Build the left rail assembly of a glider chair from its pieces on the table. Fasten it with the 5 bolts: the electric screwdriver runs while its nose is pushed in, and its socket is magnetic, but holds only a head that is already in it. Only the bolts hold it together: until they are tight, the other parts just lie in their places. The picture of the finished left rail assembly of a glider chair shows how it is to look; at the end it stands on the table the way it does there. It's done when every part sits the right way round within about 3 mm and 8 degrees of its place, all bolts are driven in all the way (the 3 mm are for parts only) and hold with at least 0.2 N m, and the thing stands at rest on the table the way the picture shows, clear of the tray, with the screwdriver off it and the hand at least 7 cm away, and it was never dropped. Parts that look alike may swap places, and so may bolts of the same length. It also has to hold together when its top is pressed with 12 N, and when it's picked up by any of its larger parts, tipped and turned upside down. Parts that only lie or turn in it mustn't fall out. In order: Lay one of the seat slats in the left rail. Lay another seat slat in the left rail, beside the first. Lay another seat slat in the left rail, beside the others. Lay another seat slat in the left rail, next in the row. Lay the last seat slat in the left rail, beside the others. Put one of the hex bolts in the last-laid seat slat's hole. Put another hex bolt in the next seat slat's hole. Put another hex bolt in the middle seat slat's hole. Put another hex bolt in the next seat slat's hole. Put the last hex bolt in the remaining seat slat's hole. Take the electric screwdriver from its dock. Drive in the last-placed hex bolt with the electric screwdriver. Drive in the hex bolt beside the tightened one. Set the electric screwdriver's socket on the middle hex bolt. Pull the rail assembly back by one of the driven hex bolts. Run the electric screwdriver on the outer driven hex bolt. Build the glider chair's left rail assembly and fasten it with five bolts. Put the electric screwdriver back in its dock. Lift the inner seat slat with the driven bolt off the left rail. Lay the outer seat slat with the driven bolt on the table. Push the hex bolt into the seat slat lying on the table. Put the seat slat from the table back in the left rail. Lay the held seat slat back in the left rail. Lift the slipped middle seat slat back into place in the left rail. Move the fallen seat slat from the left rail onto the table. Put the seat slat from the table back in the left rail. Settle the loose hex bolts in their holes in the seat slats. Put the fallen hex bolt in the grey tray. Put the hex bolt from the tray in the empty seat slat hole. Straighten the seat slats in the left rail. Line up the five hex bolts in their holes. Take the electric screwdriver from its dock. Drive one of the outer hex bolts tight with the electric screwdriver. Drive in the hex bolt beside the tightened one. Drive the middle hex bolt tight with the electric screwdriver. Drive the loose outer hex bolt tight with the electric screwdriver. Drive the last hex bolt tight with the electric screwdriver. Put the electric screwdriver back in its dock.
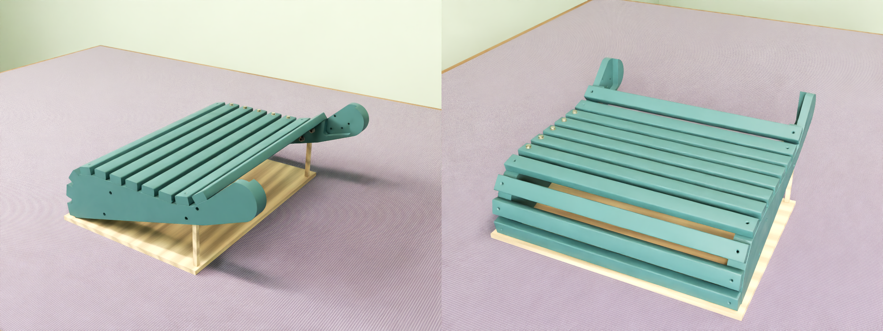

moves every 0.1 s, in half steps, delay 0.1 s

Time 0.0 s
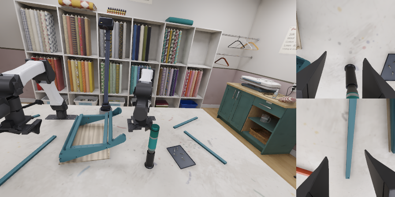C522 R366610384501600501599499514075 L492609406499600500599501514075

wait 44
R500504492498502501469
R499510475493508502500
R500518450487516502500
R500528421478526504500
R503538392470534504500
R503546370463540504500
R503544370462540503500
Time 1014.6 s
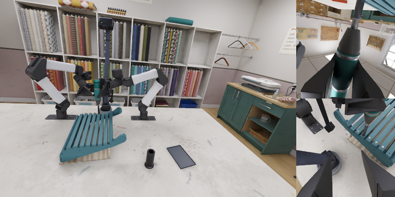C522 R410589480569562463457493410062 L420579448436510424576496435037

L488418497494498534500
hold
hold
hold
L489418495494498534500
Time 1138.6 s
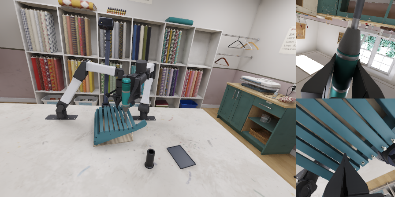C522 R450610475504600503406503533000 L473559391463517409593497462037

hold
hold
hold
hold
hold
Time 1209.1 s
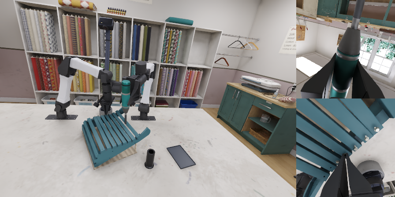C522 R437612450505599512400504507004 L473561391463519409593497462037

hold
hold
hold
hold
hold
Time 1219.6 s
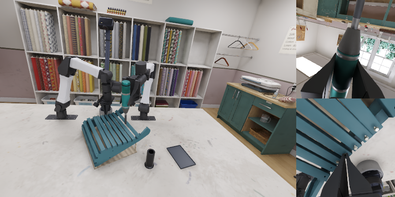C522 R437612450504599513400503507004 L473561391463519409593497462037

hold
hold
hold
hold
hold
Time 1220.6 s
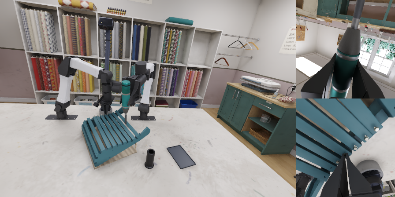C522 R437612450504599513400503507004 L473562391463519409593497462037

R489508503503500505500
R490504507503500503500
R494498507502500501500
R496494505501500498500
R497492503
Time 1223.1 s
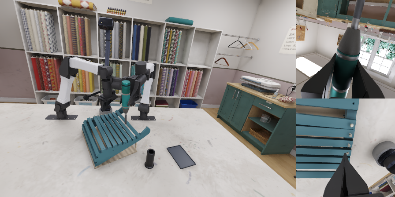C522 R434604446507599513425496566000 L473562391463519409593497462037

R497500503510574509500
R499500504510574509500
R499502504510574509500
R498502506510574509500
R500500506510574509500
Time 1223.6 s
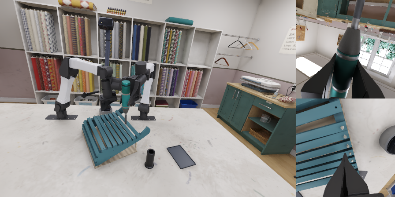C522 R432604446508599513453492588000 L473562391463519409593497462037

R502500507510574509500
R507500506510574509500
R508500507510574509500
R510500507510574509500
R512500508510574509500
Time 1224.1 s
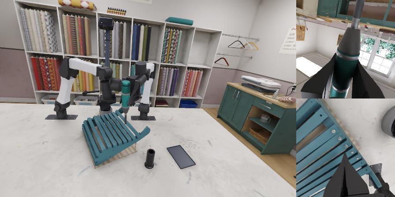C522 R432604446509599513487488598000 L473562391463519409593497462037

R513500506510574509500
R515500505510574507500
R518500503510574507500
R520500502510574507500
R525500501510574507500
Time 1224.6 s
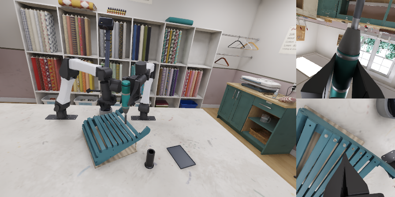C522 R433604447510599513522485596000 L473562391463519409593497462037

R527500500510572507500
R529502500510572507500
R530502498510572507500
R530502496511574505500
R533504495511574505500
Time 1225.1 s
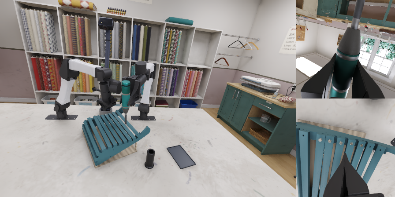C522 R435603446511599513554483582000 L473562391463519409593497462037

R536502492511574505500
R538504490511574505500
R541504489511574505500
R539504489511574505500
R539504487513574506500
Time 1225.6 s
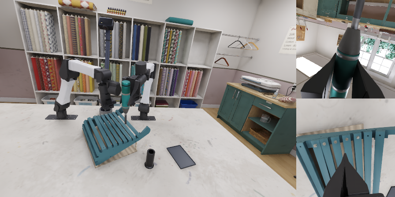C522 R438604446512598513580483558000 L473562391463519409593497462037

R540504485511574505500
R541504481511572505500
R541504481511572505500
R542504477513572506500
R543504475513574506500
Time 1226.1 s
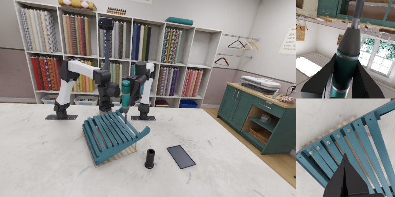C522 R441604444512598513596485526000 L473562391463519409593497462037

R541504473513574506500
R540506472513574506500
R540506472513572506500
R538506470513572506500
R539508468513572506500
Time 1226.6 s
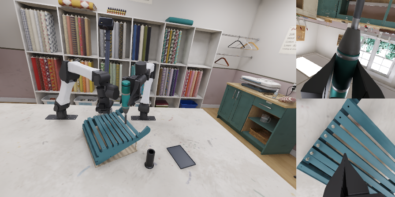C522 R445605441512598514599489490000 L473562391463519409593497462037

R540510464513572506500
R535518465512570508500
R526530468512566510500
R520534475512558510500
R516532482509544505500
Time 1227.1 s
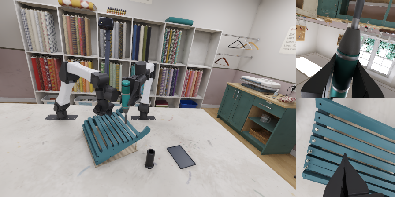C522 R448606436512598515590495458000 L473562391463519409593497462037

R509532490506532502500
R506528493
R506524493
R504520493499508498500
R499522489496506501500
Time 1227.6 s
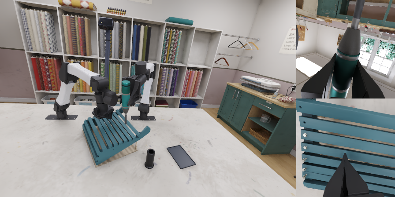C522 R449611435511598515582500443000 L473562391463519409593497462037

R489526486494506507500
R484530485493504510500
R480536484494504515500
R477540485493504517500
R477540487
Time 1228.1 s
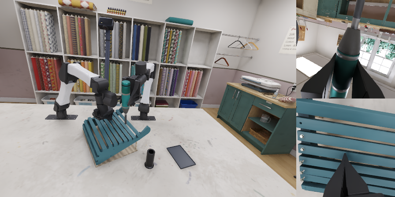C522 R450612435511598515581499442000 L473562391463519409593497462037

R477540487
hold
hold
hold
hold
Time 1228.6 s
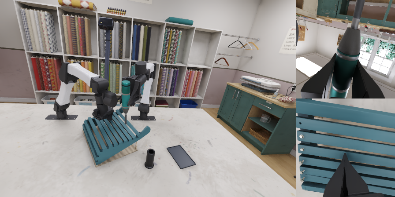C522 R449612434511598514581499441000 L473562391463519409593497462037

hold
hold
hold
hold
hold
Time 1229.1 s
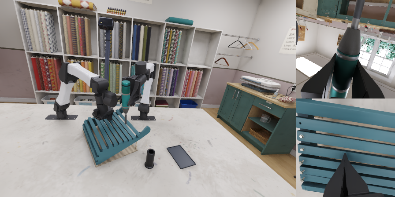C522 R449612434511598514581499441000 L473562391463519409593497462037

hold
hold
hold
hold
hold
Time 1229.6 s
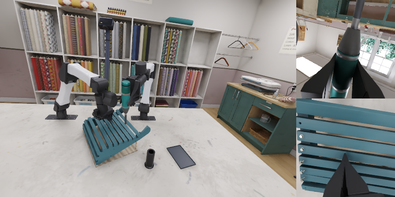C522 R449612434511598514581499441000 L473562391463519409593497462037

hold
hold
hold
hold
hold
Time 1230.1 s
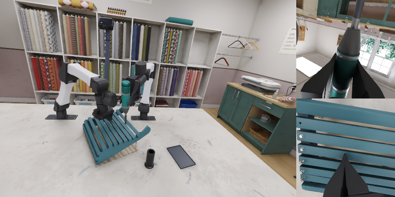C522 R449612434511598514581499441000 L473562391463519409593497462037

hold
hold
hold
hold
hold
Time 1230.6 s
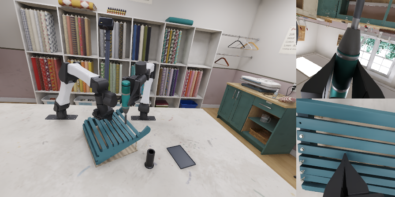C522 R449612434511598514581499441000 L473562391463519409593497462037

hold
hold
hold
hold
hold
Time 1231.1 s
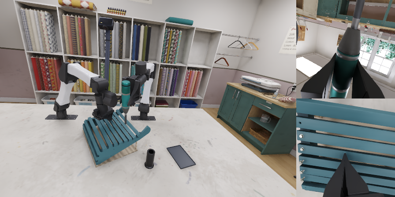C522 R449612434511598514581499441000 L473562391463519409593497462037

hold
hold
hold
hold
hold
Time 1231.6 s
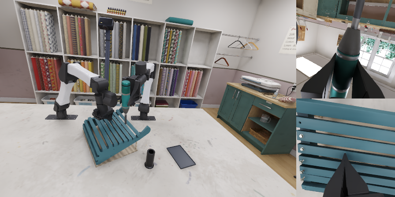C522 R449612434511598514581499441000 L473562391463519409593497462037

hold
hold
hold
hold
hold
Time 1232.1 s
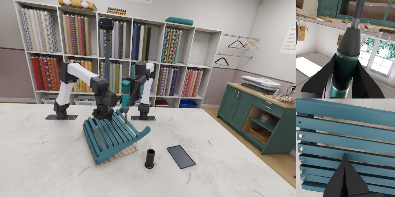C522 R449612434511598514581499441000 L473562391463519409593497462037

hold
hold
hold
hold
hold
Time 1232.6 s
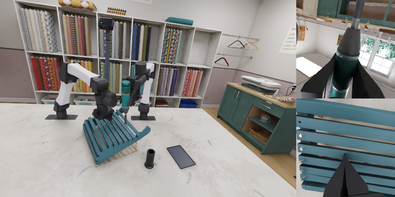C522 R449612434511598514581499441000 L473562391463519409593497462037

hold
hold
hold
hold
hold
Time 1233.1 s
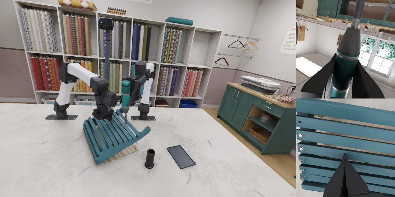C522 R449612434511598514581499441000 L473562391463519409593497462037

hold
hold
hold
hold
hold
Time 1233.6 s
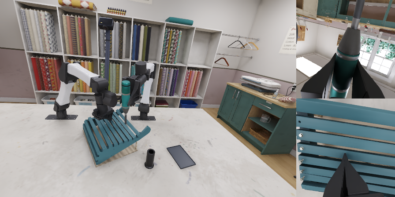C522 R449612434511598514581499441000 L473562391463519409593497462037

hold
hold
hold
hold
hold
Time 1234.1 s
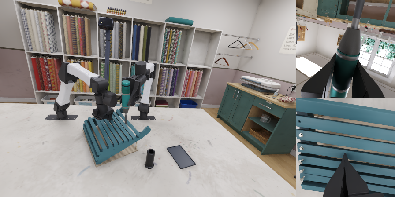C522 R449612434511598514581499441000 L473562391463519409593497462037

hold
hold
hold
hold
hold
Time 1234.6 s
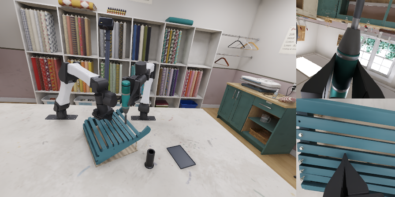C522 R449612434511598514581499441000 L473562391463519409593497462037

hold
hold
hold
hold
hold
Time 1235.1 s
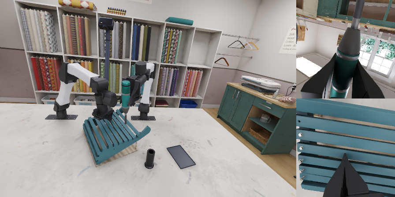C522 R449612434511598514581499441000 L473562391463519409593497462037

hold
hold
hold
hold
hold
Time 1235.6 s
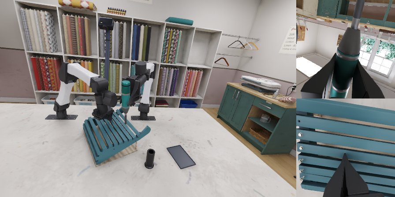C522 R449612434511598513581499441000 L473562391463519409593497462037

hold
hold
hold
hold
hold
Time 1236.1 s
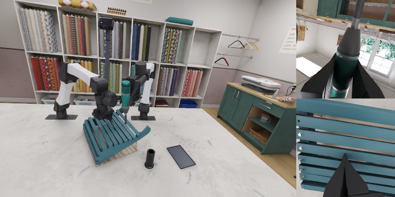C522 R449612434511598513581499441000 L473562391463519409593497462037

hold
hold
hold
hold
hold
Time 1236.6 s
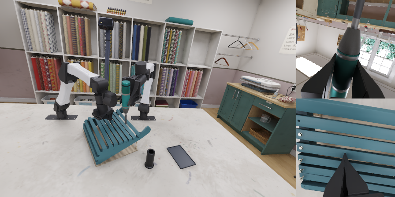C522 R449612434511598513581499441000 L473562391463519409593497462037

hold
hold
hold
hold
hold
